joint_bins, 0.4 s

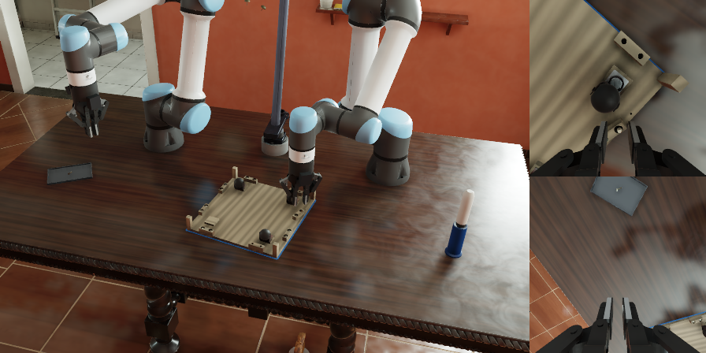R joints -23 -14 113 99 90 -83, 465 -449 276, 0 0 -100, -87 50 0, 11. L joints 20 0 136 136 90 49, 363 167 65, -1 1 -100, -49 87 1, 25. Camera 1724 401 1075, -80 -20 -56, -25 97 1

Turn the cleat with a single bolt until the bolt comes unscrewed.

128 128 128 128 128 128 33 126 132 127 130 128 72 76
